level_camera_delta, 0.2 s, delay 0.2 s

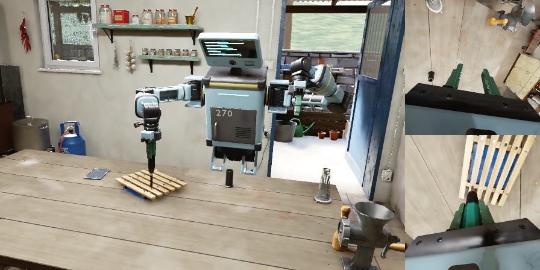R -225 479 1391, 0 100 0, 30 0 95, 29. L 422 250 1358, -10 91 -41, -22 -42 -88, 44. Base. Camera 691, 1 26 97, 100 -3 0

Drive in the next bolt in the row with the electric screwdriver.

R500509500500500500471 L500500500 B500500500
